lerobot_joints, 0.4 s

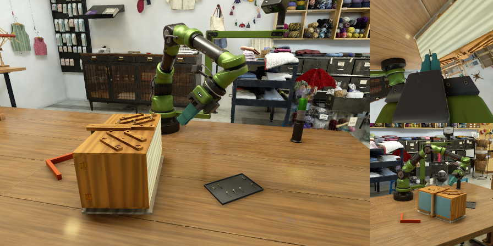R joints -30 40 16 73 -81 127 -63, 381 187 185, -5 -65 -76, 93 -31 21, 6. Camera 1021 324 400, -93 -19 -33, -21 98 1
{"j1.pos": -30.0, "j2.pos": 39.6, "j3.pos": 16.4, "j4.pos": 73.4, "j5.pos": -81.0, "j6.pos": 127.1, "j7.pos": -63.2, "grip.pos": 6}

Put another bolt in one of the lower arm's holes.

{"j1.pos": -34.3, "j2.pos": 32.9, "j3.pos": 4.0, "j4.pos": 86.9, "j5.pos": -95.5, "j6.pos": 137.0, "j7.pos": -85.0, "grip.pos": 0}
